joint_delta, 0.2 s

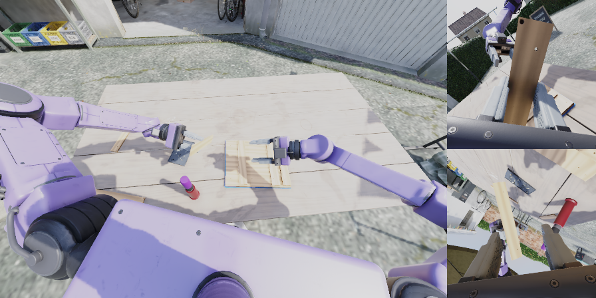R joints 77 63 84 121 128 37 54, 411 -37 975, 0 91 -42, -71 -30 -64, 58. L joints 124 56 12 108 50 -82 16, 391 177 980, -13 -99 -7, -69 14 -71, 37. Torso joints 767. Base. Camera 116 15 1466, 49 11 -86, 22 -97 0

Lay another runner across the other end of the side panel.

R499501501500502502497500 L372509597534584500407490 B500500500
